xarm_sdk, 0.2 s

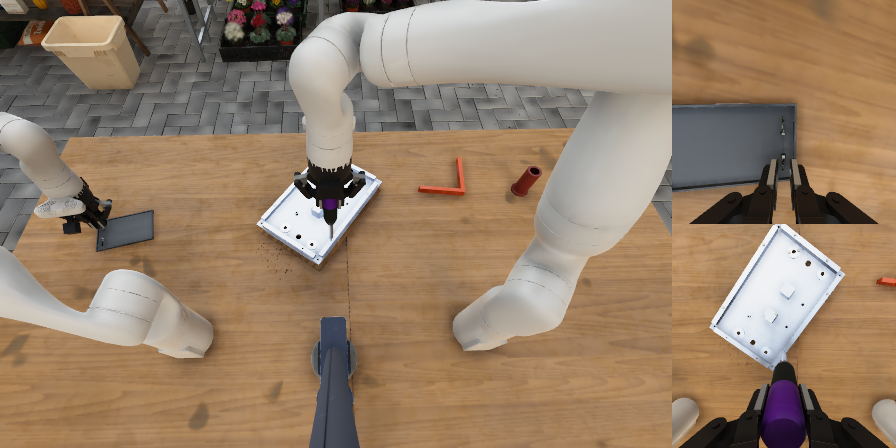R 276 1 251, 2 1 -100, 0 -100 -1, 31. L 357 629 45, -3 12 -99, -23 96 13, 12. Camera -94 -2 808, 49 -1 -87, -2 -100 0
right.set_servo_cartesian([275.8, 1.0, 251.2, -179.5, -1.1, 0.1])
right.set_gripper_position(305)
left.set_servo_cartesian([357.3, 628.6, 45.1, 172.6, 0.0, -166.5])
left.set_gripper_position(124)

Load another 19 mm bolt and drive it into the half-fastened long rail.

right.set_gripper_position(5)
